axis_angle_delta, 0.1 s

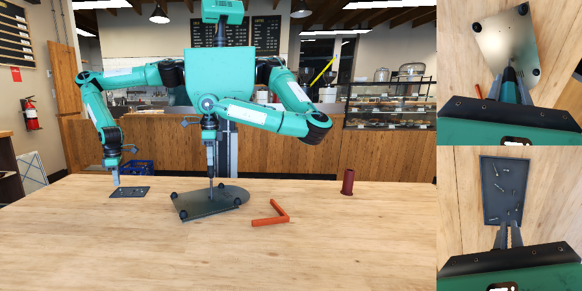R 342 -435 58, 0 0 -100, 94 35 0, 8. L 405 -14 186, 0 1 -100, -100 -1 0, 28. Base. Camera 1146 82 431, -97 -9 -24, -9 100 -1

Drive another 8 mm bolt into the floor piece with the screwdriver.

right position: 0.2 0.2 -2.7; rotation: 0.02 0.02 1.00 4.0; gripper: 0.9
left position: 0.1 0.0 -0.4; rotation: -0.86 -0.52 -0.01 0.2; gripper: 0.0
base: 0.0 0.0 0.0
